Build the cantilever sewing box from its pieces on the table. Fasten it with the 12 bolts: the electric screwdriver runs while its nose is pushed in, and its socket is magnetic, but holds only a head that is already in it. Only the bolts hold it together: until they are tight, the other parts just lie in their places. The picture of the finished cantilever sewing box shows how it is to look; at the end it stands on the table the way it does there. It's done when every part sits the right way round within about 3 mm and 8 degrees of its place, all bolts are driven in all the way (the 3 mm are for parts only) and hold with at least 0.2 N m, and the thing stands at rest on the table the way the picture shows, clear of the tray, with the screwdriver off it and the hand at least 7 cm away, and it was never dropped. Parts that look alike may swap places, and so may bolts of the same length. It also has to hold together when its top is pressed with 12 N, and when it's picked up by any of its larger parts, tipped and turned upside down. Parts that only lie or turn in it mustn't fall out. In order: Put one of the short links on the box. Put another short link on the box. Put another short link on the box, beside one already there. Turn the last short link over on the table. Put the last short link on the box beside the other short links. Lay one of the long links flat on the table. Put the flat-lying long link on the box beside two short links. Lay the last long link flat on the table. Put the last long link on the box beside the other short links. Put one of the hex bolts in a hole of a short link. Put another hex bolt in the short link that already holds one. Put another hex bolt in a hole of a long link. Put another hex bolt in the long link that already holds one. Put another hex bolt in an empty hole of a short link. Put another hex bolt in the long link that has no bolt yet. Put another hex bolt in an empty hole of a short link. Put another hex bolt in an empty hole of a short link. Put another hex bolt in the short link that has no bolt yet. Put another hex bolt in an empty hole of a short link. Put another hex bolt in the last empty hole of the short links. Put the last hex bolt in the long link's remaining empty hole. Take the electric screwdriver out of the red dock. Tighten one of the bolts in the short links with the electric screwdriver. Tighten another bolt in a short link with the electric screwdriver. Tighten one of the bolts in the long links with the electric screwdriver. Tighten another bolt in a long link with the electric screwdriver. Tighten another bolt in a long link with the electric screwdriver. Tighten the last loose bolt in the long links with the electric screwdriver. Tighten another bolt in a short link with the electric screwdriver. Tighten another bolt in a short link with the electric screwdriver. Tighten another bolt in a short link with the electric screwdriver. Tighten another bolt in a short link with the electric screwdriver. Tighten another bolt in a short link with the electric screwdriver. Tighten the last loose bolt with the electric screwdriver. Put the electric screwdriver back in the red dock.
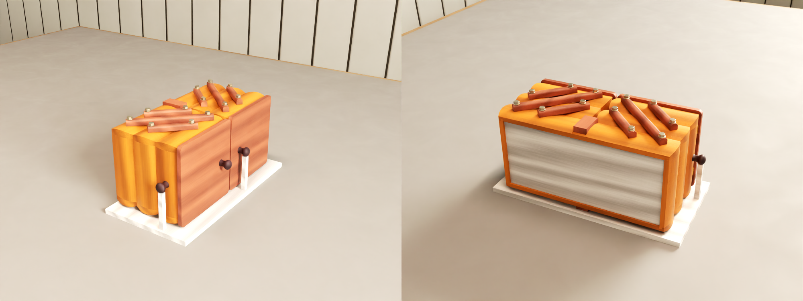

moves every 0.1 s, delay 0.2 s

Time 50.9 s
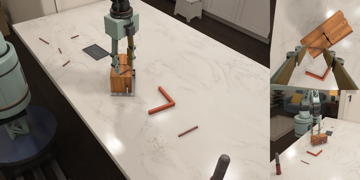C540 R486668494502600500573499569066e402503516

R500500500500500500504
hold
hold
hold
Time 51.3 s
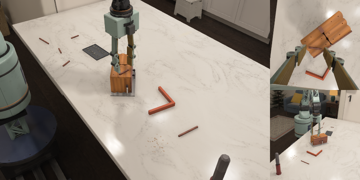C540 R486667494501600500573499569066e402503516

R500500500500500500497
hold
hold
hold
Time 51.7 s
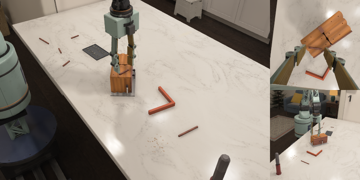C540 R486667494501600500573499569067e402503516

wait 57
R500497500
R500493500
R500488500
R500485500
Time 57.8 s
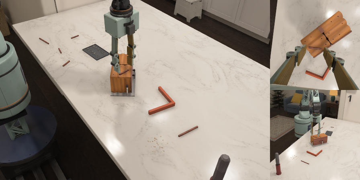C540 R486665494501600500573499569067e401503516

R500485500
R500489500
R500495500
hold
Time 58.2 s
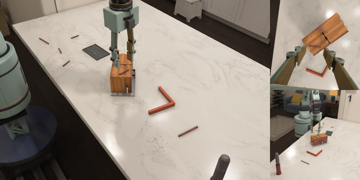C540 R486660494502600500573499569067e398501517

hold
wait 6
B500498501
B500494503
B500488506
